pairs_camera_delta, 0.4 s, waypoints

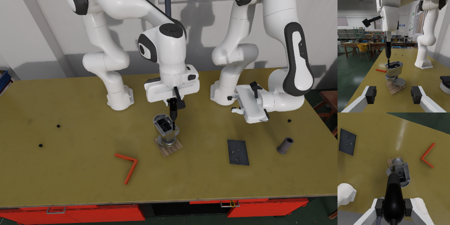R 18 -44 721, 4 68 73, -96 23 -16, 32. L 275 -38 782, -100 5 2, -2 -74 67, 58. Camera 884, -4 -67 -74

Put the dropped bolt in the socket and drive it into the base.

R: position x=+0 y=+2 z=+3 rotation rx=+0.0 ry=+0.1 rz=+0.0 grip=-10 | L: position x=+0 y=+0 z=+0
